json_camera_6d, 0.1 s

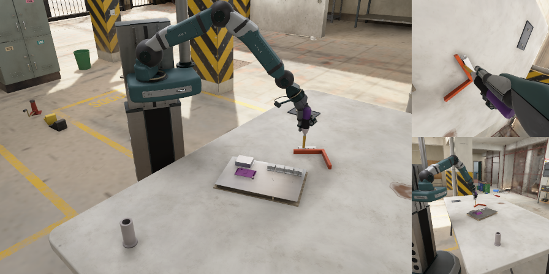R 455 -44 1432, 53 77 -36, 36 18 91, 0, tips 71 93 78, 22 52 87, 5 42 73. Base. Camera 815, -4 -88 -48
{"arm": {"position": [0.455, -0.044, 1.432], "rotation": [-0.766, 0.616, 0.184, 0.365, 0.180, 0.913], "gripper": 0.000, "thumb": [0.071, 0.093, 0.078], "index": [0.022, 0.052, 0.087], "middle": [0.005, 0.042, 0.073]}, "base": [0.000, 0.000, 0.000]}

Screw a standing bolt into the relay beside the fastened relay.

{"arm": {"position": [0.463, -0.051, 1.437], "rotation": [-0.765, 0.619, 0.178, 0.358, 0.179, 0.916], "gripper": 0.000, "thumb": [0.064, 0.096, 0.080], "index": [0.022, 0.050, 0.082], "middle": [0.005, 0.043, 0.067]}, "base": [0.000, 0.000, 0.000]}
